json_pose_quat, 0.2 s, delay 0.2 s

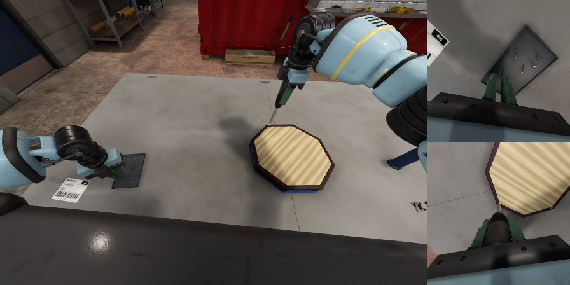R 666 -214 199, 0 0 -100, -100 0 0, 36. L 371 385 29, -1 0 -100, 57 -82 0, 11. Base. Head 5 54. Camera 188 6 539, 58 5 -81, 9 -100 0
{"right": {"position": [0.666, -0.214, 0.199], "rotation": [0.001, -0.707, 0.707, -0.001], "gripper": 0.036}, "left": {"position": [0.371, 0.385, 0.029], "rotation": [0.001, -0.955, -0.297, 0.005], "gripper": 0.011}, "base": [0.000, 0.000, 0.000], "head": [0.086, 0.944]}

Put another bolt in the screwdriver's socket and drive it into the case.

{"right": {"position": [0.666, -0.214, 0.195], "rotation": [0.002, -0.707, 0.707, -0.003], "gripper": 0.000}, "left": {"position": [0.371, 0.385, 0.015], "rotation": [0.000, -0.955, -0.296, 0.004]}}
